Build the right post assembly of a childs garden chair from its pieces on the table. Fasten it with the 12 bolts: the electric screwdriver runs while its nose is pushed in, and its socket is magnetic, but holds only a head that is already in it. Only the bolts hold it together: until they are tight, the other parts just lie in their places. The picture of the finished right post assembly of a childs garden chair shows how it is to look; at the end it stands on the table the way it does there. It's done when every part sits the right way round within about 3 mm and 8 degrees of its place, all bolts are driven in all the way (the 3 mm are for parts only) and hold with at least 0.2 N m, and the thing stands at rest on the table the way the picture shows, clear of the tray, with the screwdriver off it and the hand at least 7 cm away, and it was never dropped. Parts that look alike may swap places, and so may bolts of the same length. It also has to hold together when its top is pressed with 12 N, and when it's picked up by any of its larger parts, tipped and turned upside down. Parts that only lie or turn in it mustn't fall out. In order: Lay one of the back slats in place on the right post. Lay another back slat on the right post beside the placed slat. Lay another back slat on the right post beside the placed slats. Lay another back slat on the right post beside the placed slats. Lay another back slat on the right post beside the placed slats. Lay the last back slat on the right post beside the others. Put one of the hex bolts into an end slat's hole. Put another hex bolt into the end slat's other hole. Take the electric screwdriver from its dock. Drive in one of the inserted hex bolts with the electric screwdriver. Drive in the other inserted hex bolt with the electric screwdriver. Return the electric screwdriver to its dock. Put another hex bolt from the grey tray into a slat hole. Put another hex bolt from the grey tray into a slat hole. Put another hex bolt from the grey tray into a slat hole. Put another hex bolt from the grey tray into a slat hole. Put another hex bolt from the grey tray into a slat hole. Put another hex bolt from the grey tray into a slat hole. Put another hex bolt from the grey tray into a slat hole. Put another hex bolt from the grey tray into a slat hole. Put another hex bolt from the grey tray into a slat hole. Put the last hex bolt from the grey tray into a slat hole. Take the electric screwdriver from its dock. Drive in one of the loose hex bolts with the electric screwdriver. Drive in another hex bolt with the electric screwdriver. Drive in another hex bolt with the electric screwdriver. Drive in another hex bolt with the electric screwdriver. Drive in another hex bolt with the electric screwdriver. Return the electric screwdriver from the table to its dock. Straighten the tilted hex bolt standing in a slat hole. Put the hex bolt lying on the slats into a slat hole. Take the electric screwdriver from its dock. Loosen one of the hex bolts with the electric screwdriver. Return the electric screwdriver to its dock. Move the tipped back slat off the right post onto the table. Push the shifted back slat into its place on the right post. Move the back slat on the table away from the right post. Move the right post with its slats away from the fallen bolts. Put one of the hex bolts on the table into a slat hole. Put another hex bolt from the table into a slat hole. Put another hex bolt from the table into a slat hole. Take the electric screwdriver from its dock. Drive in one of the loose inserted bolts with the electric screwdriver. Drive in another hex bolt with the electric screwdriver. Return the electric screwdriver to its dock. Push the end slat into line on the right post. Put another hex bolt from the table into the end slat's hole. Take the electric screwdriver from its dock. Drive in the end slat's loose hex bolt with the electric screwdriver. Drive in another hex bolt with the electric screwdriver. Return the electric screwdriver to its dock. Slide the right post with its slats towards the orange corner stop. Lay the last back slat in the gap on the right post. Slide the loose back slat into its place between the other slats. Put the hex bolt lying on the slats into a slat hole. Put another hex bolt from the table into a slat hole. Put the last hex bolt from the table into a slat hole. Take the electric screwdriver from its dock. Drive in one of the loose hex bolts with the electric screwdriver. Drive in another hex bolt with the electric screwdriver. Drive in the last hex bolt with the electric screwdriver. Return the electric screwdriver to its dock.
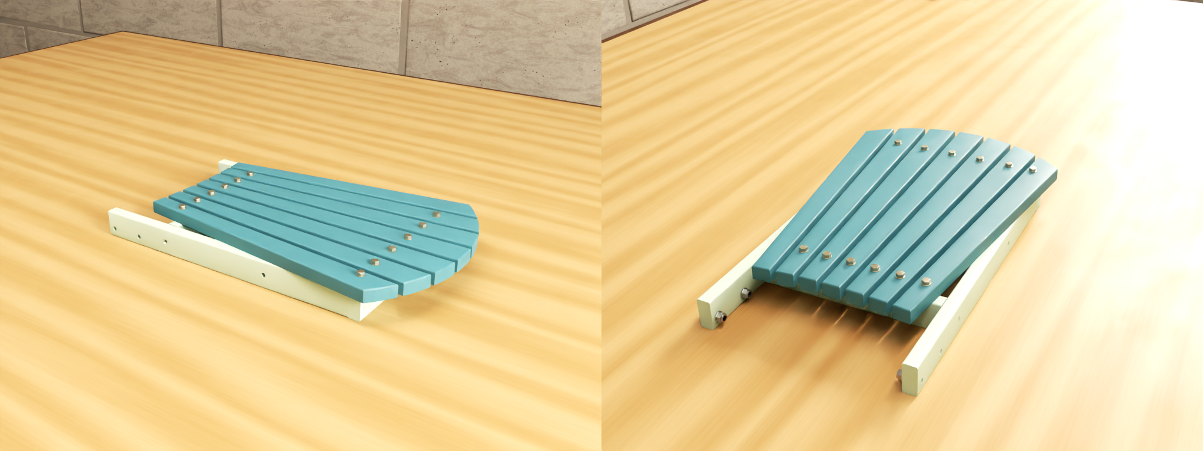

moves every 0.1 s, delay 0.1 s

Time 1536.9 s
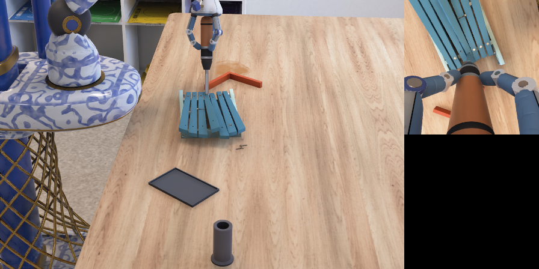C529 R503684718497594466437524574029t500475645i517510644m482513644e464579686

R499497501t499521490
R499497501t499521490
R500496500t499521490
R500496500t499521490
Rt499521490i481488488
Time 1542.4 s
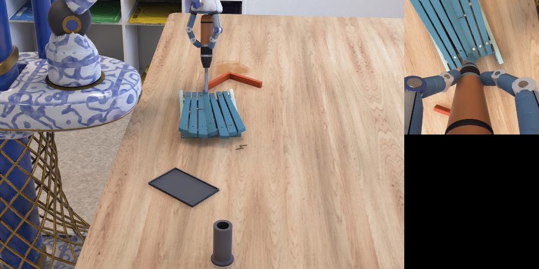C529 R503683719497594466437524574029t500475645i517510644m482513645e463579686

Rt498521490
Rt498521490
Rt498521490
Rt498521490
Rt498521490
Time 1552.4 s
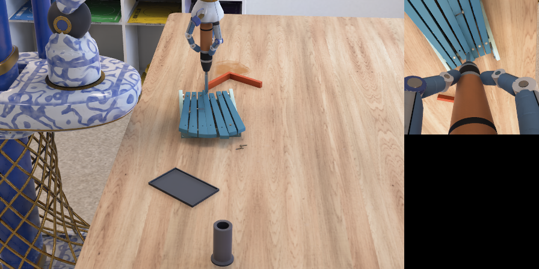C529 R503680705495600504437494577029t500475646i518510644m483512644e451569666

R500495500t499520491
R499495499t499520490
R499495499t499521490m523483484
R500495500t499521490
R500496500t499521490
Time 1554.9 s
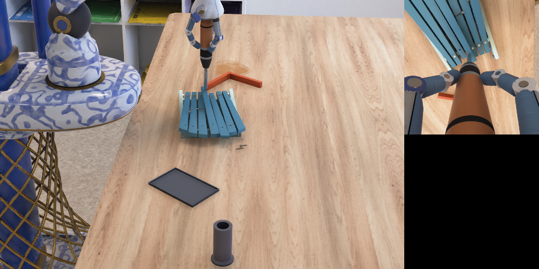C529 R503678705495600505437493577029t500475646i518511644m482512644e450568666

Rt499521490
Rt499521490
Rt499521490
Rt499521490i481490489m522484486
Rt499521490
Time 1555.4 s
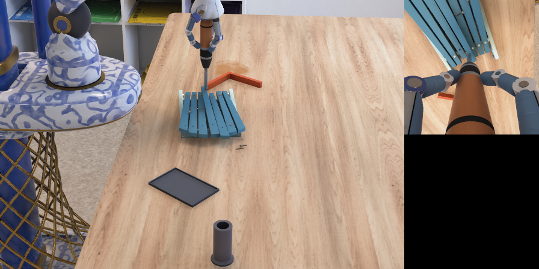C529 R503678705495600505437493577029t500475646i518511644m482512644e450568666

Rt499521489m523484485
Rt499521490
Rt499521490
Rt499521490
Rt499521490
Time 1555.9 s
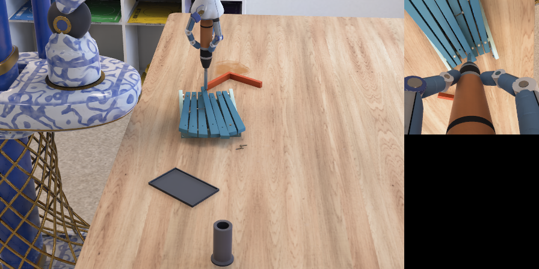C529 R503678705495600505437493577029t500475646i518511644m483512644e450568666

Rt499521490
Rt499521490
Rt499521490
Rt499521490m523483485
Rt499521490
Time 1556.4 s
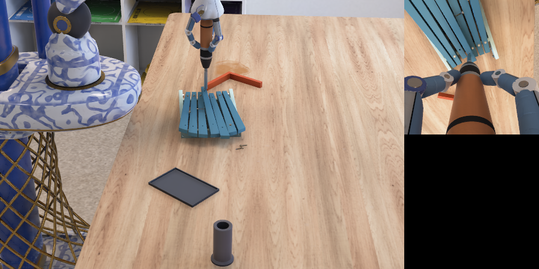C529 R503678705495600505437493577029t500475646i518511644m483512644e450568666

Rt499521490
Rt499521490
Rt499521490
Rt499521490
Rt499521490
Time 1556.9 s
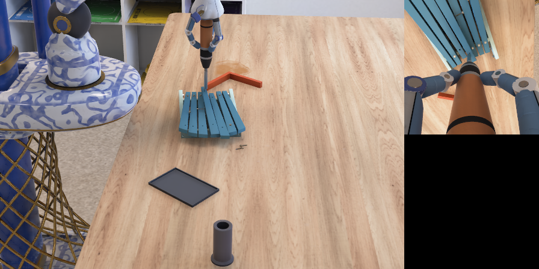C529 R503678705495600505437493577029t500475646i518511644m483512644e450568666

Rt499521490
Rt499521490
Rt499521490
Rt499521490
Rt499521490
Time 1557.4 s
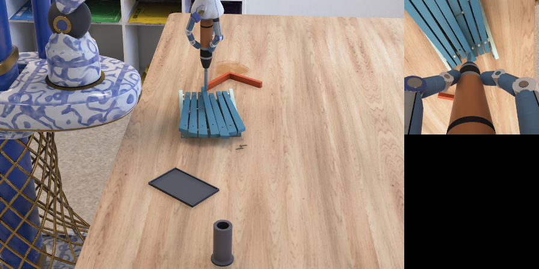C529 R503678705495600504437494577029t500475646i518511644m483512644e450568666

Rt499521490
Rt499521490
Rt499521490
Rt499521490
Rt499521490
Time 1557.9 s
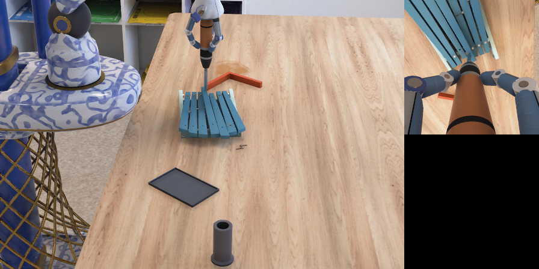C529 R503678705495600505437493577029t500475646i518511644m482512644e450568666

Rt499521490i481489488
Rt499521489
Rt499521489m523484485
Rt499521489
Rt499521490
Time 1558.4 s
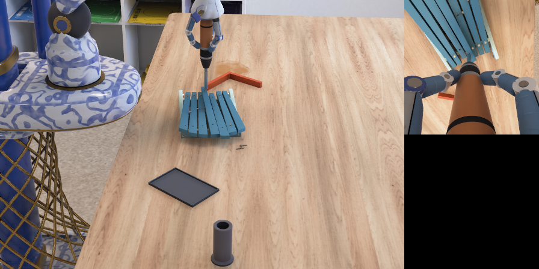C529 R503678705495600504437494577029t500475645i518511644m483513644e450568666

Rt499521490i480489488
Rt499521490
Rt499521490
Rt499521490
Rt499521490m522483485
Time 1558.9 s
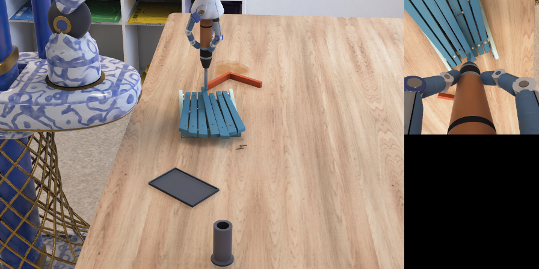C529 R503678705495600505437493577029t500475645i518511644m483513644e450568666

Rt499521490
Rt499521490
Rt499521490
Rt499521490
Rt499521490
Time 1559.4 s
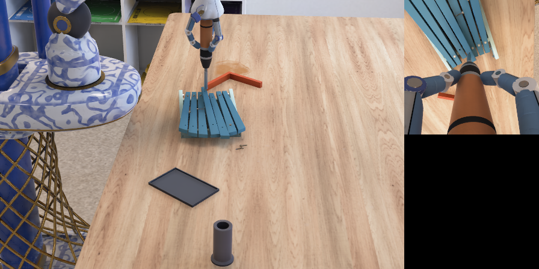C529 R503678705495600505437493577029t500475645i518511644m483513644e450568666

Rt499521490
Rt499521490
Rt499521490
Rt499521490
Rt499521490
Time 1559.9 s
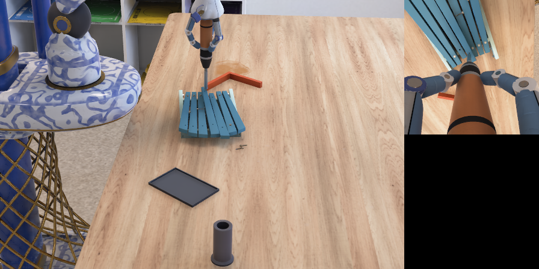C529 R503678705495600505437493577029t500475645i518511644m483513644e450568666

Rt499521490
Rt499521490
Rt499521490
Rt499521490
Rt499521490
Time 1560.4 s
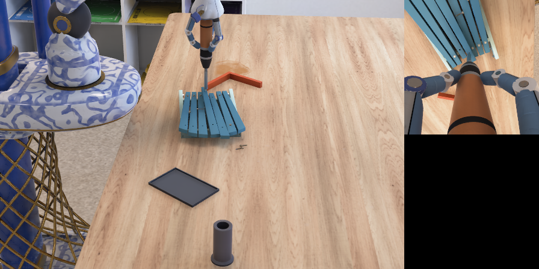C529 R503678705495600504437494577029t500475645i518511644m483513644e450568666

Rt499521490
Rt499521490i480490488
Rt499521490
Rt499521490
Rt499521490
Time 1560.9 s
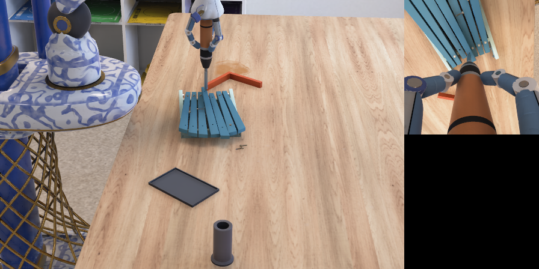C529 R503678705495600504437494577029t500475645i518511644m483513644e450568666

Rt499521490
Rt499521490
Rt499521490
Rt499521490
Rt499521490
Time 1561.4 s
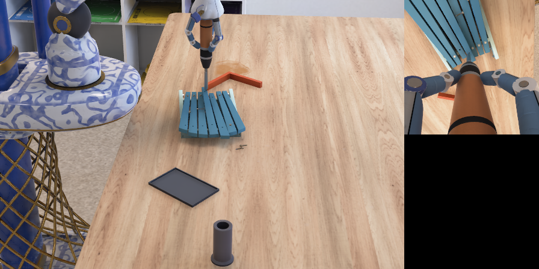C529 R503678705495600504437494577029t500475645i518511644m483513644e450568666

Rt499521490
Rt499521490
Rt499521490
Rt499521490
Rt499521490
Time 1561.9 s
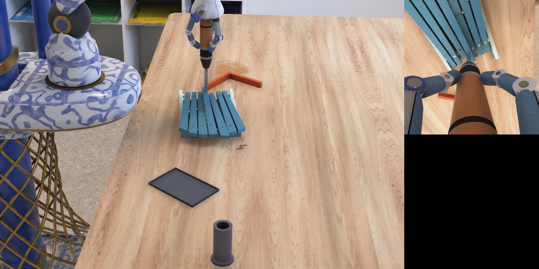C529 R503678705495600504437494577029t500475645i518511644m483513644e450568666

Rt499521490
Rt499521490
Rt499521490
Rt499521490
Rt499521490
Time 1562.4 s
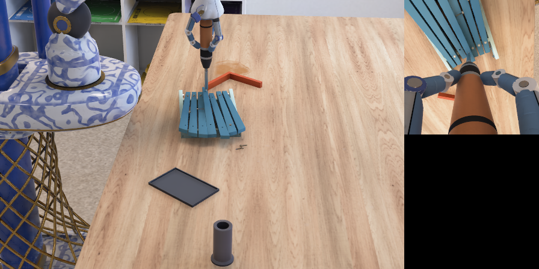C529 R503678705495600504437494577029t500475645i518511644m483513644e450568666

Rt499521490i479489488
Rt499521490
Rt499521490
Rt499521490
Rt499521490
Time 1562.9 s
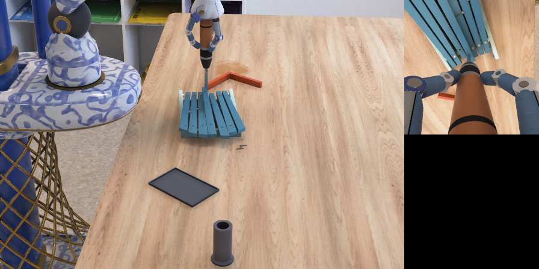C529 R503678705495600504437494577029t500475645i518511644m483513644e450568666

Rt499521490
Rt499521490
Rt499521490
Rt499521490
Rt499521490
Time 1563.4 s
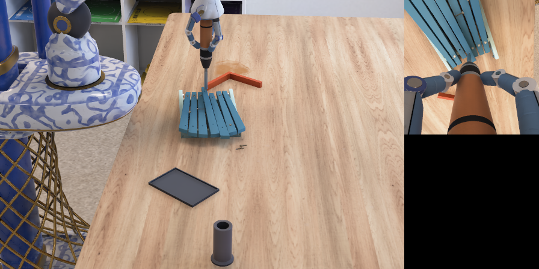C529 R503678705495600504437493577029t500475645i518511644m483513644e450568666

Rt499521490m522483486
Rt499521490i479489487
Rt499521490
Rt499521490
Rt499521490
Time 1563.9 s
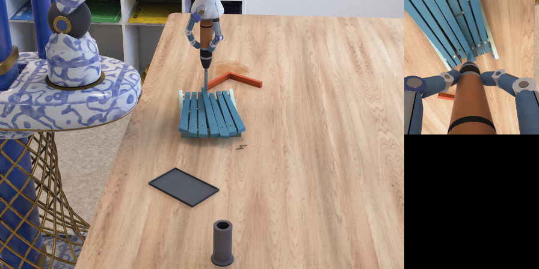C529 R503678705495600505437493577029t500476645i518511644m482513644e450568666

Rt499521490
Rt499521490
Rt499521490
Rt499521490m522483485
Rt499521490
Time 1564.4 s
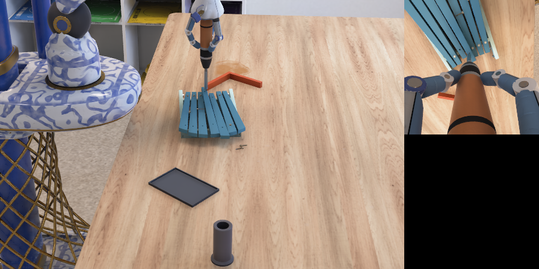C529 R503678705495600505437493577029t500476645i518511644m482513645e450568666

Rt499521490
Rt499521490
Rt499521490
Rt499521490
Rt499521490i480488487
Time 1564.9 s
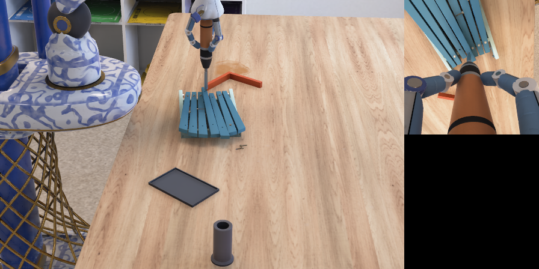C529 R503678705495600505437493577029t500476645i518511644m482513644e450568666

Rt499521490
Rt499521490
Rt499521490
Rt499521490
Rt499521490
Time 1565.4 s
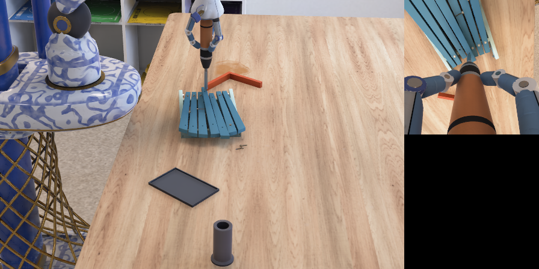C529 R503678705495600505437494577029t500475645i518511644m482513644e450568666

Rt499521490
Rt499521490
Rt499521490
Rt499521490
Rt499521490
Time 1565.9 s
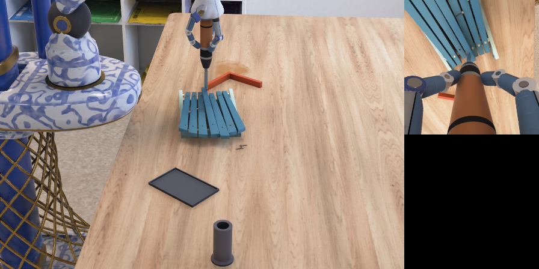C529 R503678705495600505437494577029t500475645i518511644m482513644e450568666

Rt499520490
Rt499520490
Rt499521490
Rt499521490
Rt499520490
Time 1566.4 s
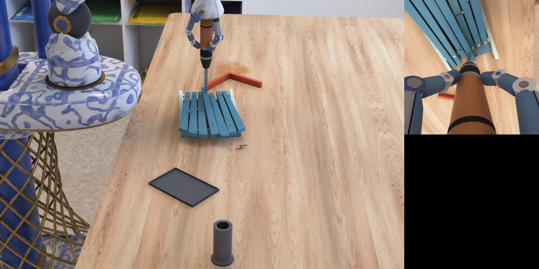C529 R503678705495600504437494577029t500475645i518511644m482513644e450568666

Rt499520490
R500499500499506500500t499521490
R500499501499513501500t499521490m523484485
R499499502499517501500t499521490
R500500502499518501500t499520490
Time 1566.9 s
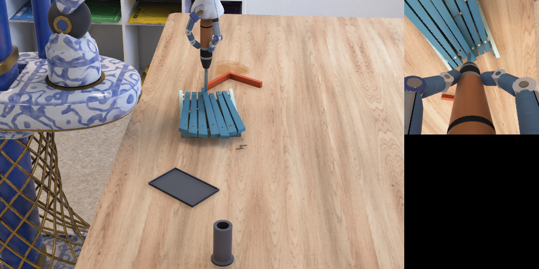C529 R503678705495600504447494584029t500475645i518511644m483513644e450568667

R500500502499518501500t499520490
R500500502499517501500t499520490
R500500502499517500500t499520490
R500500502499518500500t499520490
R500500502499518501500t499520490m522483485
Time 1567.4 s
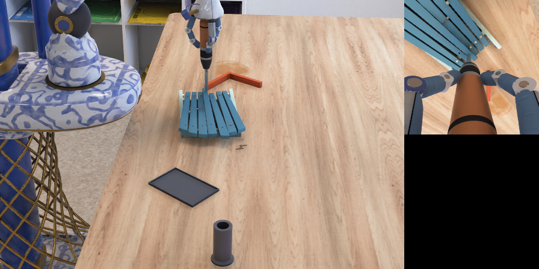C529 R503679706496600504476495597029t500475645i518511644m483513644e450568669

R500500501499517501500t499520490
R501500501499517501500t499520490
R500499501499517501500t499520490
R501499502499518501500t499520490
R501500502499518501500t499520490
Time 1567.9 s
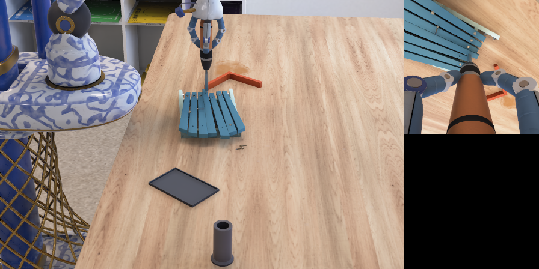C529 R503679707495600503508497600029t500475645i518511644m483513644e450568671

R501500502499517501500t499520490
R501500501499517501500t499520490
R501499501499518500500t499520490
R501499501499518500500t499520490
R501499502499517501500t499520490
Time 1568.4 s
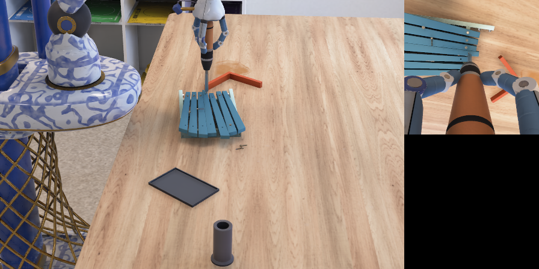C529 R504680708496600503539499592029t500475645i518511644m483513644e450569672

R501500502499517501500t499520490i480489488
R501500501499511500500t499520490
Rt499520490
Rt499520490
R500498500500500500500t499520490
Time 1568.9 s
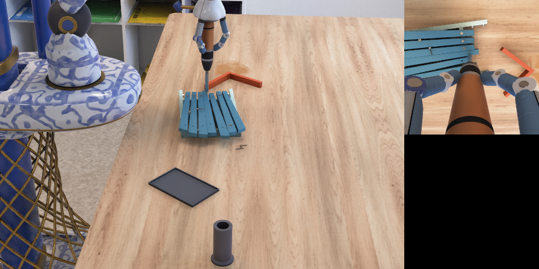C529 R504681709496600502556501583029t500475645i518511644m482513644e451569674

Rt499520490
Rt499520490
Rt499520490
Rt499520490
Rt499520490
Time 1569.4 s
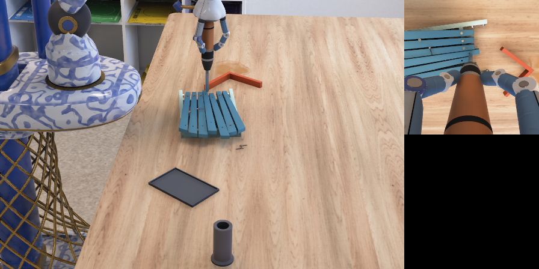C529 R505680709496600502556501583029t500475645i518511644m482513644e451569674

Rt499521490
Rt499521490
Rt499520490m523483485
Rt499520490
Rt499520490
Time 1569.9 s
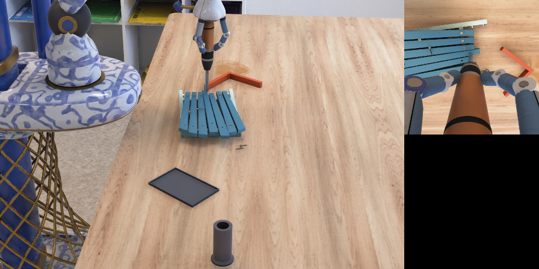C529 R505680709496600502556501583029t500475645i518511644m482513645e451569674

Rt499520490
Rt499520490
Rt499520490
Rt499520490
Rt499520490i480490488
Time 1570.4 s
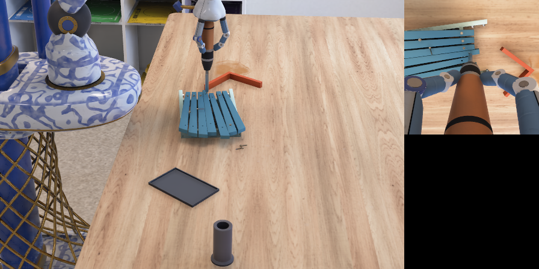C529 R505680709496600502556501583029t500475645i518511644m482513645e451569674

Rt499520490
Rt499520490
Rt499520490m523482484
Rt499520490
Rt499520490
